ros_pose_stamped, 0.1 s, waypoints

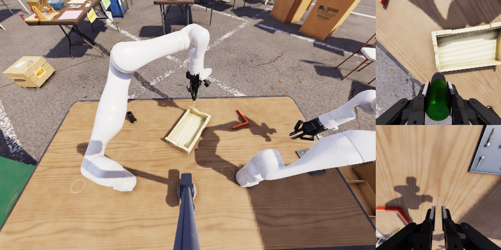R 266 -646 877, 2 38 -92, -97 -21 -11, 12. L 532 -66 992, -1 0 -100, -77 64 0, 33. Camera -90 -2 1573, 54 -2 -84, -3 -100 0
right_pose: {position: {x: 0.2661, y: -0.6459, z: 0.8772}, orientation: {x: -0.771, y: 0.607, z: 0.111, w: 0.160}}
right_gripper: {position: 0.0123}
left_pose: {position: {x: 0.5323, y: -0.0662, z: 0.9924}, orientation: {x: 0.422, y: -0.907, z: 0.000, w: 0.003}}
left_gripper: {position: 0.0325}

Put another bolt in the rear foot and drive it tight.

right_pose: {position: {x: 0.2454, y: -0.6778, z: 0.8633}, orientation: {x: -0.731, y: 0.628, z: 0.175, w: 0.202}}
left_pose: {position: {x: 0.5323, y: -0.0661, z: 0.9932}, orientation: {x: 0.422, y: -0.907, z: 0.000, w: 0.003}}
left_gripper: {position: 0.0000}
